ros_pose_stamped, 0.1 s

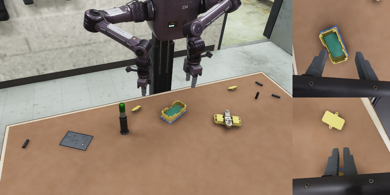R 382 -292 886, 0 0 -100, -86 51 0, 8. L 502 -74 997, -1 0 -100, 100 -1 -1, 52. Base. Camera 1372 -587 1736, -73 23 -65, 30 95 -1
right_pose: {position: {x: 0.3822, y: -0.2917, z: 0.8860}, orientation: {x: 0.497, y: -0.868, z: -0.002, w: 0.001}}
right_gripper: {position: 0.0079}
left_pose: {position: {x: 0.5023, y: -0.0742, z: 0.9970}, orientation: {x: -0.709, y: -0.705, z: 0.003, w: 0.004}}
left_gripper: {position: 0.0525}
base: {forward: 0.0000, left: 0.0000, turn_left: 0.000}

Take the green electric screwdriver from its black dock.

right_pose: {position: {x: 0.3822, y: -0.2924, z: 0.8857}, orientation: {x: 0.497, y: -0.867, z: -0.002, w: 0.001}}
right_gripper: {position: 0.0089}
left_pose: {position: {x: 0.5023, y: -0.0752, z: 0.9969}, orientation: {x: -0.709, y: -0.705, z: 0.002, w: 0.004}}
base: {forward: 0.0018, left: -0.0395, turn_left: 0.000}
